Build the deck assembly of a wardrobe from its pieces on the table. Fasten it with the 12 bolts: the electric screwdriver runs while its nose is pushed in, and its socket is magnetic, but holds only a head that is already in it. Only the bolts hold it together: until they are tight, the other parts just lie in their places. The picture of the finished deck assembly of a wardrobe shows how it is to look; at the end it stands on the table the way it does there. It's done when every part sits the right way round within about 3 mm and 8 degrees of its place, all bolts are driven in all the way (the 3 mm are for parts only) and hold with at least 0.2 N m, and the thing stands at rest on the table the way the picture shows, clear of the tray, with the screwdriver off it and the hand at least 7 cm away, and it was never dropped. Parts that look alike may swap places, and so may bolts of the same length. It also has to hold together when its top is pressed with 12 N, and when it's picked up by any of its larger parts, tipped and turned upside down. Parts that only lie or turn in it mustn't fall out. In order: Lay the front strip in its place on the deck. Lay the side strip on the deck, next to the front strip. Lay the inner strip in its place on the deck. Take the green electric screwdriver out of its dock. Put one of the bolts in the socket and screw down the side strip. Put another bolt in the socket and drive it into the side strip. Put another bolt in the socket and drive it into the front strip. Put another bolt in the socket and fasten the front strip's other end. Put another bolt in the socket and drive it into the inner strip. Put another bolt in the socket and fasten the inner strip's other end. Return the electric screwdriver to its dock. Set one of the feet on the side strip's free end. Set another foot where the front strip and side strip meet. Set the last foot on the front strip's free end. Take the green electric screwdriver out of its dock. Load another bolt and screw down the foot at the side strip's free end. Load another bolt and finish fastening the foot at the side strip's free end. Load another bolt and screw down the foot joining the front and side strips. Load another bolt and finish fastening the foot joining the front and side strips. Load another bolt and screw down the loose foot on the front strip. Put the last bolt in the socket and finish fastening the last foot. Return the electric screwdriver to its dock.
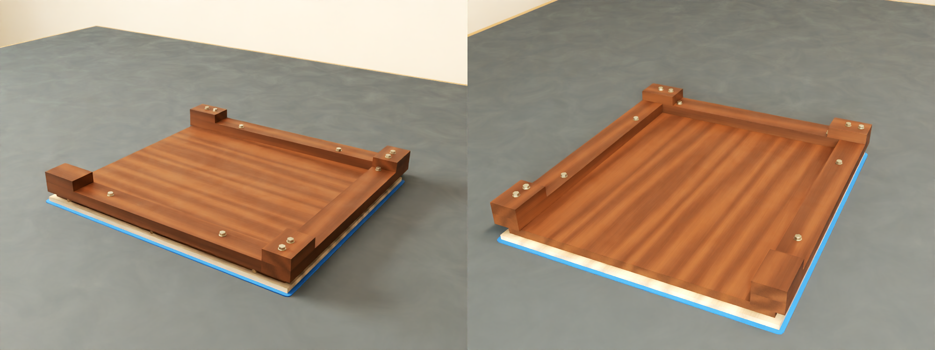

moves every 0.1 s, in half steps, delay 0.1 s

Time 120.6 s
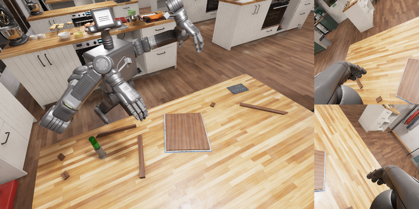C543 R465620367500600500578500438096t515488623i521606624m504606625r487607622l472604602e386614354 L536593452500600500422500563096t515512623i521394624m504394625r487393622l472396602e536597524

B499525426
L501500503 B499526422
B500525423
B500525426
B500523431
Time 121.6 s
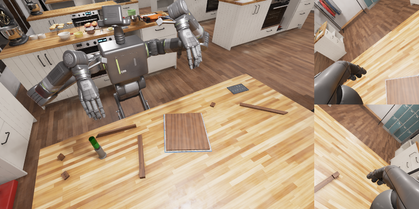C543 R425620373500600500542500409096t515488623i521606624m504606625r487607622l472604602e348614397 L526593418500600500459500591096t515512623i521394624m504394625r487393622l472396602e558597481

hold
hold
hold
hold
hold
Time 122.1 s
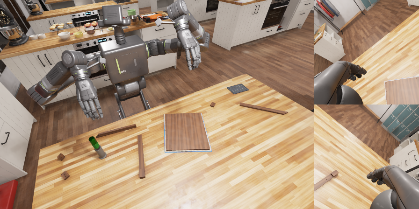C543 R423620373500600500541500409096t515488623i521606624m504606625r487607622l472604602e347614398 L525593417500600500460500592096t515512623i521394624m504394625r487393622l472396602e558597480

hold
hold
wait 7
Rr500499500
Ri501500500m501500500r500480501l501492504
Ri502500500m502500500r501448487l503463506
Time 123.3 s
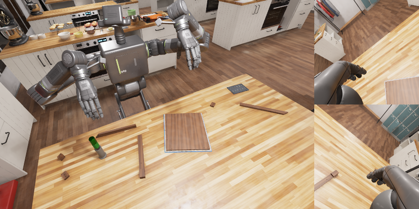C543 R424620373500600500541500409096t515488623i521606624m504606625r487606622l472604602e347614398 L525593417500600500460500592096t515512623i521394624m504394625r487393622l472396602e558597480

Rr502437457l507439486
Ri502500500r502456447l507444457
Rr502484459l505472452
Rr501498486l501496471
Rr500500498l500501493
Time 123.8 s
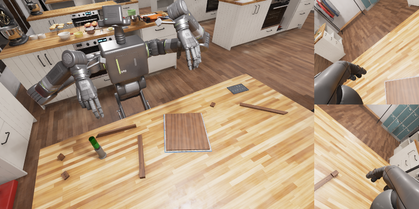C543 R424620373500600500541500409096t515488623i524605624m506606625r490540570l479538565e347614398 L525593417500600500460500592096t515512623i521394624m504394625r487393622l472396602e558597480

Rr500500498l500500498
Rr500501496l500500498
Rl500500498
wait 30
Ri500498501
R500502504501502498500t500506501i500491501m500494500
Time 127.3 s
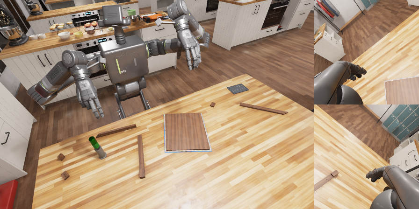C543 R424620373500600500541500409096t515488623i524605624m506606625r490540566l479539560e347614398 L525593417500600500460500592096t515512623i521394624m504394625r487393622l472396602e558597480

R503506508504506495500t500511501i500486501m500488500e495496502
R505516513510514492500t500511501i500488500m500488500e489494506
R507526519517520488500t500512500i500490499m500488500
R509532524520526485500t500513500i500489500m500488500
R512542527523528484500t500513500i500488500m500488500
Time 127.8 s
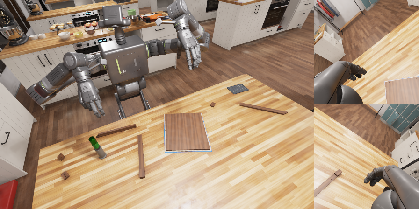C543 R425623376507600507532505405073t515502624i524588625m506591625r490540566l479539560e346613399 L525593417500600500460500592096t515512623i521394624m504394625r487393622l472396602e558597480

R513542528524530482500t500513500i500487500m501488500
R514542526524530482500t500511500i500488500m501488500
R510540527522530481500t500510500i500495500m500489500
R507540528522532481500t500508500i500496500m500495500
R506538525523532484500t500502500m500496500
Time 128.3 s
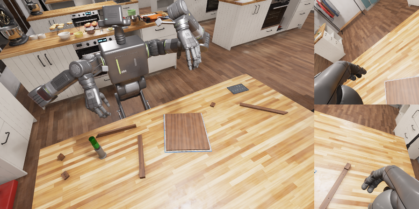C543 R429634382525594522510520403038t515520624i524572625m506573625r490540566l479539560e344619400 L525593417500600500460500592096t515512623i521394624m504394625r487393622l472396602e558597480

R504532520522532486500t500499500i500499500m500499500
R502526514520534489500t500507499i499495500m500494499r500500499l500501499
R498518508519536493500t501516496i499491498m499491497r500500497l501500497
R497516503520538496500t502522494i499489497m499489496l501500497
R496512500520538496500t500496501i501503500m500504501r500500501l500500501
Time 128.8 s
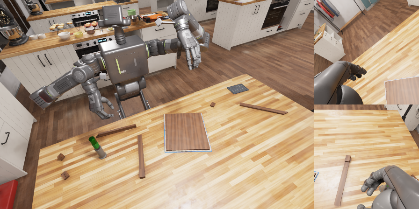C543 R430640386541587528485537408018t516531622i523565624m506565624r490540564l479539558e342623401 L525593417500600500460500592096t515512623i521394624m504394625r487393622l472396602e558597480

R495512502519538498500l500500502
R495512502517538497500i501508502
R495514502517538497500e499500502
R494514504520538496500
R494514504520538496500
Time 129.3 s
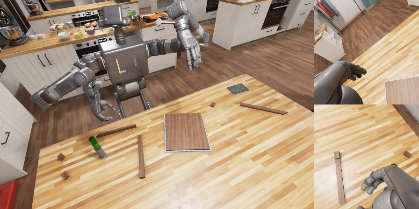C543 R429644385553581526459550424031t515524624i524570625m506571625r490540566l479539559e342624401 L525593417500600500460500592096t515512623i521394624m504394625r487393622l472396602e558597480

R495516502519538498500
R495514502517536497500
R496516505517536497500
R494518508516538499500
R492520512517538501500
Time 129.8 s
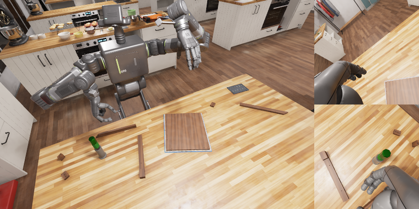C543 R428648385562576520441562448031t515524624i524570625m506571625r490540566l479539559e342625401 L525593417500600500460500592096t515512623i521394624m504394625r487393622l472396602e558597480

R491524520518538504500e497496501
R489528524517538506500e493488501
R489530528515538507500
R489530528515538507500
R488530530515538507500
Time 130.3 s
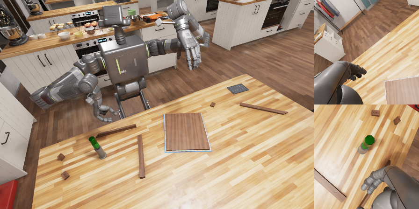C543 R426655389564576509427565478031t515524624i524570625m506571625r490540566l479539559e341624402 L525593417500600500460500592096t515512623i521394624m504394625r487393622l472396602e558597480

R487530527516540508500
R487532527516538508500
R489530528516538508500
R489530528516538508500
R489530528516538508500
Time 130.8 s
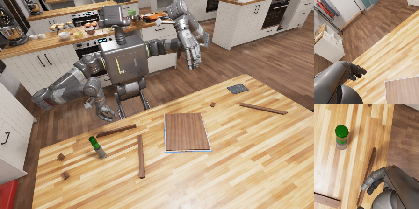C543 R423663395561579499422561511031t515524624i524570625m506571625r490540566l479539559e341627402 L525593417500600500460500592096t515512623i521394624m504394625r487393622l472396602e558597480

R488528525516538508500
R488528525516538508500
R490526522515538511500
R492526518513536515500
R492524516513534519500
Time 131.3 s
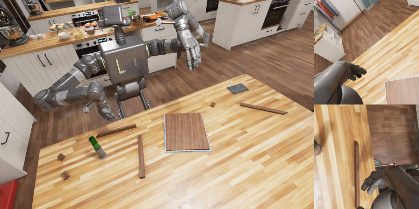C543 R420670400554584491426552543031t515524624i524570625m506571625r490540566l479539559e341630403 L525593417500600500460500592096t515512623i521394624m504394625r487393622l472396602e558597480

R492522514515534520500
R490520513514534522500
R490520513514534522500
R490520513512532521500e512494492
R490520513512534521500e510484492
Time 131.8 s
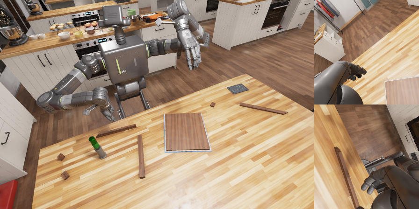C543 R417676403535593489435533568031t515524624i524570625m506571625r490540566l479539559e345633401 L525593417500600500460500592096t515512623i521394624m504394625r487393622l472396602e558597480

R491518511512534521500
R490518513514534522500
R490518513514532522500
R488520512514534522500
R489520510514532522500
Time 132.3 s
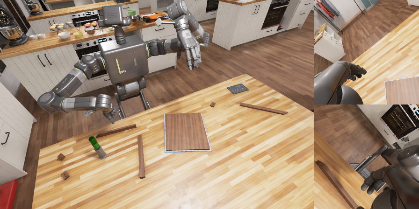C543 R414681406515599492452514587031t515524624i524570625m506571625r490540566l479539559e347632400 L525593417500600500460500592096t515512623i521394624m504394625r487393622l472396602e558597480

R489520510513532519500
R490516508510526516500
R490512507508520512500
hold
R498502504501504503500
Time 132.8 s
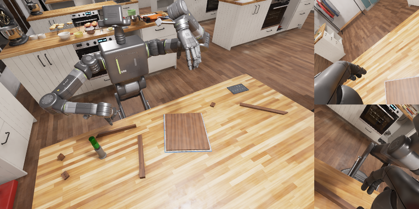C543 R411686408500600500471500596031t515524624i524570625m506571625r490540566l479539559e348634400 L525593417500600500460500592096t515512623i521394624m504394625r487393622l472396602e558597480

hold
hold
R499498502500500500500
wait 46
R504504502
R509514504
R519532507
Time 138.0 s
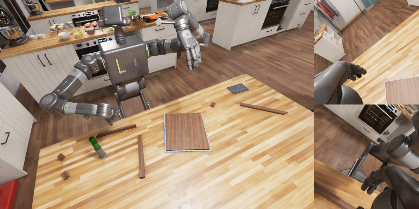C543 R411686408500600500472500596031t515524624i524570625m506571625r490540566l479539559e348635400 L525593417500600500460500592096t515512623i521394624m504394625r487393622l472396602e558597480

R528548511
R534560511
R534564511
R528562511
R520556509
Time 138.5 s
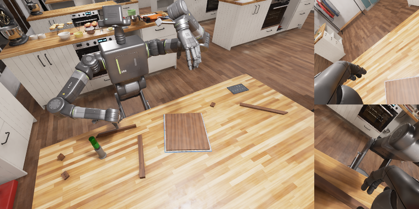C543 R418699410499600500472500596031t515524624i524570625m506571625r490540566l479539559e354641399 L525593417500600500460500592096t515512623i521394624m504394625r487393622l472396602e558597480

R511548505
R505540503
R501530503
R499518502
R497508501
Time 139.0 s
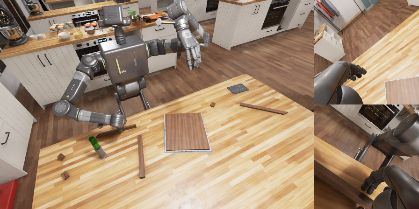C543 R420710411500600500472500596031t515524624i524570625m506571625r490540566l479539559e358647399 L525593417500600500460500592096t515512623i521394624m504394625r487393622l472396602e558597480

Rt500502500m500499500
Rt500506500i500495500m500495500
hold
Rt500505500i500495500m500495500
Rt500504500i500495500m500495500
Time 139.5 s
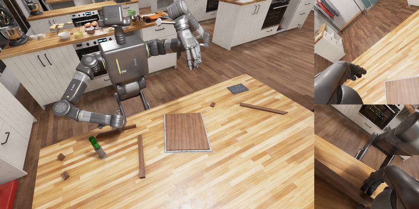C543 R420711411500600500472500596022t515529624i524566625m506566625r490540566l479539559e358647400 L525593417500600500460500592096t515512623i521394624m504394625r487393622l472396602e558597480

Rt500504500i500495500m500495500
Rt500504500i500495500m500495500
Rt500504500i500495500m500495500
Rt500504500i500495500m500495500
Rt500502500i500495500m500495500
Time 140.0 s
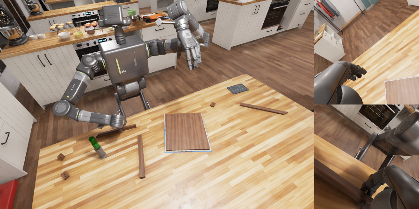C543 R420711411500600500472500596010t515534625i524559626m506559626r490540566l479539559e358647400 L525593417500600500460500592096t515512623i521394624m504394625r487393622l472396602e558597480

Rt500502499i499498499m500499499
Rt500509497i499496498m500496498r500500499l500500499
Rt501517494i498493497m500494496r500500497l500500497
Rt502520493i498491497m499492496l501500497
Rr500500497
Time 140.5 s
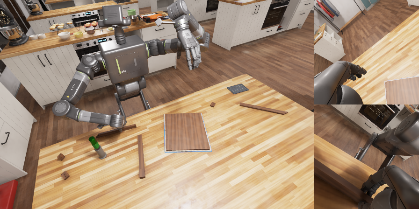C543 R420711411500600500472500596007t515535624i524558625m507558625r490540564l479539558e358647400 L525593417500600500460500592096t515512623i521394624m504394625r487393622l472396602e558597480

Rm499492496r500500497l501501497
hold
Rr500500497
Rr500500497l500500498
Rl500500498
Rr500501497l500500498e498526514
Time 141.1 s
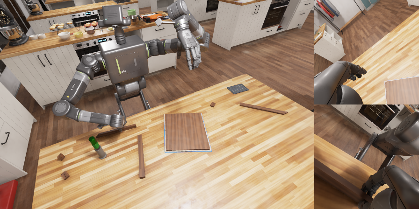C543 R420711411500600500472500596007t515536624i523557625m506558625r490540559l479540553e358647400 L525593417500600500460500592096t515512623i521394624m504394625r487393622l472396602e558597480

Rl500501498
R499498502500502500500 Lr500501500
Rr499501499 Li501500500m501500500r500518501l500505503
Rl500501499 Li502500500r501547490l503533506
Rr499502499 Lm502500500r502563461l507560489
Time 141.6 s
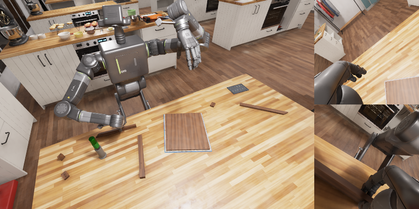C543 R420711411500600500473500596007t515536624i523557625m506558625r490541557l479541551e358650401 L525593417500600500460500592096t515512623i522395624m504394625r487403623l472398604e558597480

Li502500500r502546449l507559460
Lr501520456l502532454
Ll501506468
Lr501500494l500498490
Lr501500498l500499497
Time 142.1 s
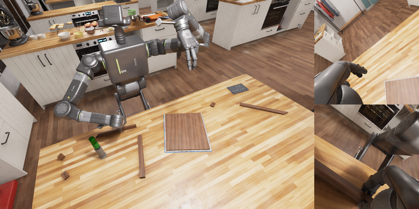C543 R420711411500600500473500596007t515536624i523557625m506558625r490543556l478542550e358650401 L525593417500600500460500591096t515512623i524395624m506394625r489460568l478461562e558597480

Ll501500498
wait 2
R499496502 L499500502t500496501i500507501m500504500
R499490502 L500506500498496504500t500491501i500512501m500509500
R499478502 L503518495498492510500t500489501i500514501m500512500e509506515
R499458502 L505532489495488520500t500487500i500512500m500512500e516512527
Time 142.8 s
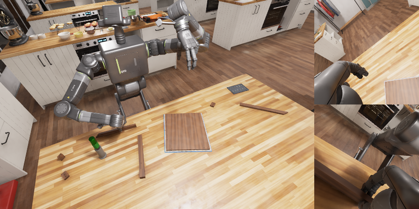C543 R420710411500600500473500596007t515536624i523558625m506557625r490543556l478542550e358650401 L525594417498600499458500591089t515506624i524404626m506400625r490460567l479461560e558597480

R502438501e495478491 L507544485493484525500t500488500i500511500m500512500e519516535
R511422496500504496500 L507554485493480530500t500487500i500511500m500512500e520526538
R522422495502508492500 L508562484492478532500t500493500i500504500m500512500
R538428484502516486500 L505556480491478533500t500494500i500505500m500505500
R554444479502524481500 L506558478492478532500t500496500m500504500
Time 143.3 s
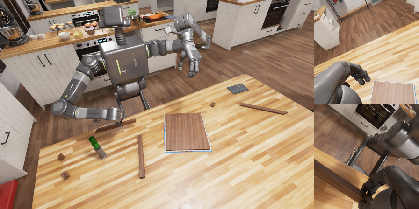C543 R423694410503600500476501597007t515536624i523558626m506557625r490543556l478542550e357646399 L526606412477597492446494584056t515490624i524418626m506419625r490460567l479461560e563603487

R566460475502528477500 L507558481492478532500t500496500
R572464473503530475500 L507558481492478532500t500495500i500503500m500504500r500500499l500500499
R573466474504530473500 L506558483491478533500t501485498i499507499m500509498r500500497l500500497
R573464474504532473500 L506560483491478533500t500499500i500499500m501500500r499500500l500500499
R573464474502532472500 L503560484492478532500t500503500i500498500m500498500r500500501l500500501
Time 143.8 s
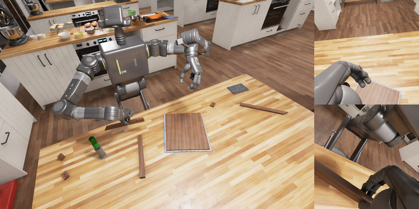C543 R440685404523597500500501600007t515536624i523558626m506557625r490543556l478542550e360645397 L527620406454587480435482574038t516479624i523425625m506425624r490460565l479461558e566614493

R573464474502532472500 L503558484492478532500
R572464473502532472500 L503558484492476532500
R573466474502530472500 L506560483492476532500
R575466475502530472500 L506562483492478532500
R575468475502532472500 L507562481492478532500
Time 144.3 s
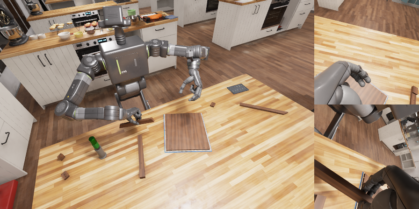C543 R459677397543590493525496597007t515536624i523558626m506557625r490543556l478542550e364646397 L527634401438571465428468562048t515485624i524422625m506422625r490460566l479461560e567625500

R573466474502532472500 L505562480491478533500
R573466474502532472500 L502562481492478532500
R572464473502532472500 L502558481493478530500
R573464474502532472500 L501550483493480525500
R571466475502530472500 L501538489495486520500
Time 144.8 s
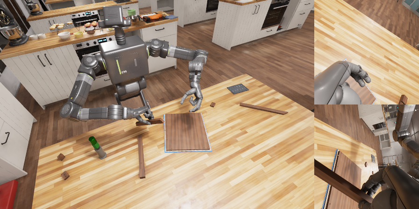C543 R478669390558579481548486587007t515536624i523558626m506557625r490543556l478542550e369649397 L529649396430551450429453552048t515485624i524422625m506422625r490460566l479461560e567634505

R573466476502530472500 L498524495496492514500
R575468480502530472500 L498510499
R578466479502532472500 L498502499499498502500
R576468478502532472500
R574468477502532472500
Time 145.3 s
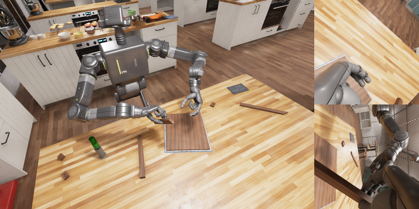C543 R497660383567566467563472572007t515536624i523558626m506557625r490543556l478542550e377653397 L529653394429544445430448549048t515485624i524422625m506422625r490460566l479461560e566638507

R572472478502530472500
R564474481502526477500
R549478485499520482500
R531484490499514488500
R513492495499508493500
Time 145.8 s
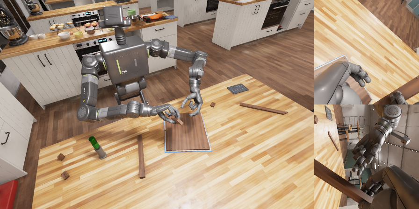C543 R513654378570554453571459557007t515536624i523558626m506557625r490543556l478542550e388656399 L529653394429544445430448549048t515485624i524422625m506422625r490460566l479461560e566638507

R503496499
hold
hold
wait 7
Rt501518493
hold
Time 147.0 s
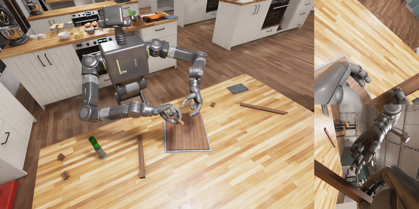C543 R514654377570552451571457556007t515536624i523558626m506557625r490543556l478542550e390657399 L529653394429544445430448549048t515485624i524422625m506422625r490460566l479461560e566638507

hold
Rm500492497
hold
hold
Rt502517494
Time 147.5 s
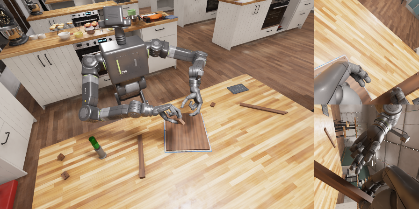C543 R514654377570552451571457556007t515536624i523558626m507558625r490543556l478542550e390657399 L529653394429544445430448549048t515485624i524422625m506422625r490460566l479461560e566638507

Ri498490496m499491496
hold
hold
hold
Ri499491497
hold
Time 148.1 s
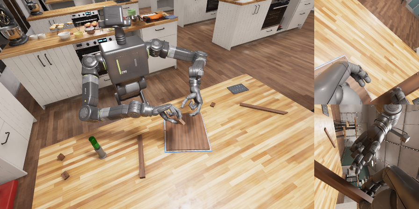C543 R514654377570552451571457556007t515536624i523557625m506558625r490543556l478542550e390657399 L529653394429544445430448549048t515485624i524422625m506422625r490460566l479461560e566638507

hold
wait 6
Rt503518494
hold
hold
hold
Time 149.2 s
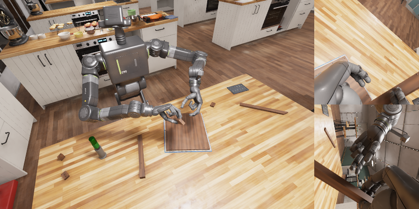C543 R514654377570552451571457556007t515536624i524558626m506558625r490543556l478542550e390657399 L529653394429544445430448549048t515485624i524422625m506422625r490460566l479461560e566638507

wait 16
L492498498
Rm499491495 L484502492497502501500
L471510482
L462522472497504503500
Rm500492496 L456526467497506503500
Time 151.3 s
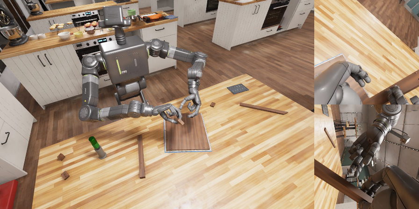C543 R514654377570552451571457556007t515536624i524558626m506557625r490543556l478542550e390657399 L526655392428542445431448550048t515485624i524422625m506422625r490460566l479461560e565639505

L459526470
L465520475
L469516481
L474512484500500500500
Ri498490496 L483506490
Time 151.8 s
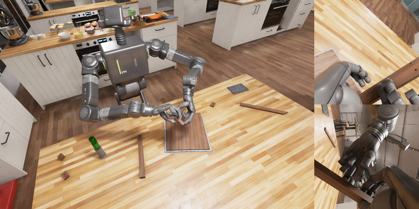C543 R514654377570552451571457556007t515536624i524558626m506557625r490543556l478542550e390657399 L517660385426541446433448553048t515485624i524422625m506422625r490460566l479461560e562644497

L489502495
hold
hold
hold
Lt500495500i500505500m500505500
L497498501t500489500i500511500m500510500
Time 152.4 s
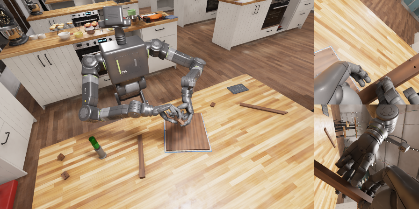C543 R514654377570552451571457556007t515536624i524557625m506557625r490543556l478542550e390657399 L516661384426541446433448553048t515485624i524422625m506422625r490460566l479461560e561646495

Rt502518493 Lt500488500i500512500m500512500
Lt500489500i500512500m500512500
Lt500491500i500506500m500510500
Lt500501500i500502500m500500499
Ri498491497 Lt500494498i499503498m500501498r500500498l500500498
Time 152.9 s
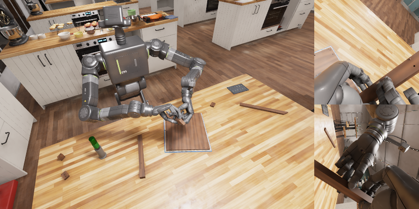C543 R514654377570552451571457556007t515536624i524557625m506557625r490543556l478542550e390657399 L516661384426541446433448553025t515475625i524434626m506434626r490460566l479461560e561646495

Lt501487496i499506498m500504497r500500497
Lt501485496i499507498m500506498l501500497
Lt501485496i499509498m500508498r500500497l501499497
Lr500500497
Ll501500498
Lr500500497l500500498
Ll500500498
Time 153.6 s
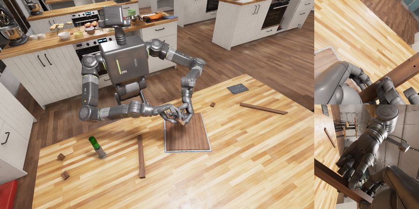C543 R514654377570552451571457556007t515536624i523557626m506558625r490543556l478542550e390657399 L516661384426541446433448553024t515473624i524434626m506434625r491460561l479460555e561646495

Lr499500497l500500498
Lr499499497l500499498
Ll500499498
hold
Lr500499499l500499499
Lr500498499
hold
hold
Lr500499499
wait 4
Rt501510497i499495498m500495498
Rt500501500i500499500m500499500
Rt500499500i500501500m500501500
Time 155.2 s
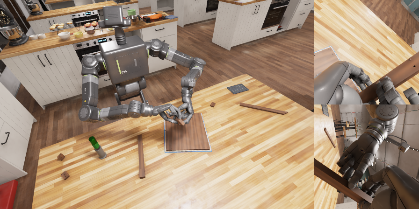C543 R514654377570552451571457556007t515535624i523558626m506558625r490543556l478542550e390657399 L516661384426541446433448553024t515473624i524434626m506434625r490457556l478458551e561646495

Rt500499500i500502500m500502500
Rt500498500i500502500m500502500
Rt500498500i500503500m500503500
Rt500492500i500508500m500507500r500499502l500499501
Rt500491500i500510500m500510500r500498506l501498505
